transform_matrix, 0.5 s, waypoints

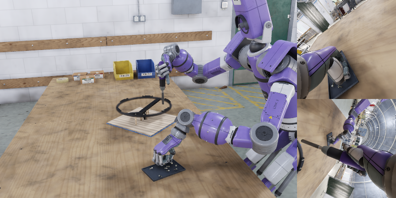R 563 -139 293, 87 32 -37, -36 93 -4, 0, tips 66 96 79, 21 40 86, 5 32 75, -11 26 61. L 583 203 -1, 0 0 -100, -96 -26 0, 0, tips 18 -39 106, 19 -52 108, 7 -43 74, -10 -41 65. Base. Camera 765 1236 646, -12 -94 -32, -99 14 -4
right matrix: -0.337 -0.356 0.871 0.563 -0.165 0.934 0.318 -0.139 -0.927 -0.037 -0.374 0.293; gripper: 0.000; thumb: 0.066 0.096 0.079; index: 0.021 0.040 0.086; middle: 0.005 0.032 0.075; ring: -0.011 0.026 0.061
left matrix: 0.265 -0.964 0.001 0.583 -0.964 -0.265 -0.002 0.203 0.003 -0.001 -1.000 -0.001; gripper: 0.000; thumb: 0.018 -0.039 0.106; index: 0.019 -0.052 0.108; middle: 0.007 -0.043 0.074; ring: -0.010 -0.041 0.065
base: 0.000 0.000 0.000

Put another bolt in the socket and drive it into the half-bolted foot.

right matrix: -0.342 -0.357 0.870 0.563 -0.167 0.934 0.317 -0.139 -0.925 -0.037 -0.379 0.293; thumb: 0.064 0.096 0.080; index: 0.021 0.039 0.079; middle: 0.006 0.034 0.066; ring: -0.011 0.030 0.055
left matrix: 0.265 -0.964 0.000 0.582 -0.964 -0.265 -0.002 0.204 0.002 0.000 -1.000 0.007; thumb: 0.019 -0.050 0.099; index: 0.021 -0.041 0.100; middle: 0.007 -0.043 0.069; ring: -0.010 -0.041 0.060
